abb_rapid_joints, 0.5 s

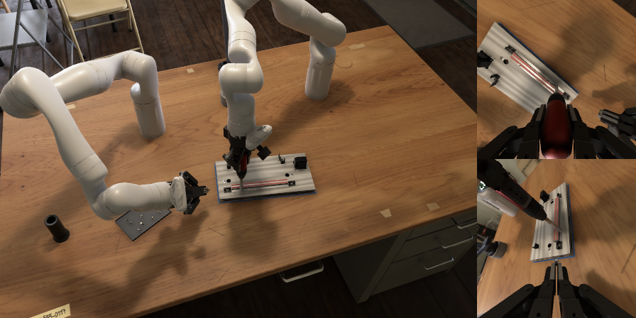R joints -43 64 -48 93 -2 64 72, 448 -245 97, -32 73 -61, 80 -14 -59, 2. L joints 78 54 62 71 -46 81 -50, 432 -111 168, 1 1 -100, 50 -86 0, 32. Camera 1155 -357 1109, -60 20 -77, 31 95 0
T_ROB_R: MoveAbsJ [-43.3,63.9,-48.4,93.2,-2.5,64.5,72.2], vmax, fine, tool0;
T_ROB_R: g_MoveTo 1.8;
T_ROB_L: MoveAbsJ [77.7,53.5,62.2,70.9,-46.0,80.6,-49.9], vmax, fine, tool0;
T_ROB_L: g_MoveTo 32.5;

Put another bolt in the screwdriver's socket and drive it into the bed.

T_ROB_R: MoveAbsJ [-46.9,74.0,-56.0,93.0,-1.1,62.3,89.0], vmax, fine, tool0;
T_ROB_R: g_MoveTo 0.3;
T_ROB_L: MoveAbsJ [78.0,54.0,62.2,71.5,-46.0,79.8,-49.8], vmax, fine, tool0;
T_ROB_L: g_MoveTo 0.0;
